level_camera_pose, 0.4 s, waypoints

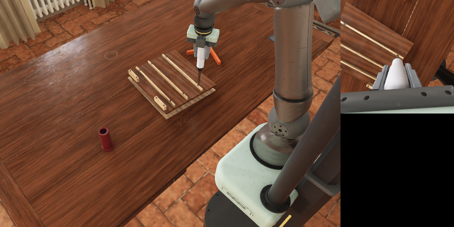R 122 739 910, 3 99 11, 95 0 -30, 34. Base. Camera 963, 0 77 63, 100 0 0
R531685477503599511595500470034 B500500500

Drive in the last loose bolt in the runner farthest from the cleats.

R529682479503599511595500470024
